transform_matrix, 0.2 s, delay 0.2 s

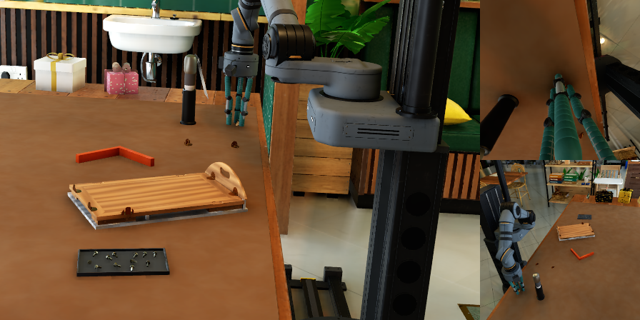R 334 -400 17, 3 2 -100, -92 -40 -4, 28. Base. Camera 328 1785 528, -1 -96 -28, -100 -1 6
matrix: 0.402 -0.915 0.029 0.334 -0.916 -0.402 0.021 -0.400 -0.008 -0.035 -0.999 0.017; gripper: 0.028
base: 0.000 0.000 0.000

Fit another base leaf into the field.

matrix: 0.399 -0.917 0.000 0.334 -0.917 -0.399 -0.002 -0.401 0.002 0.001 -1.000 0.014; gripper: 0.044
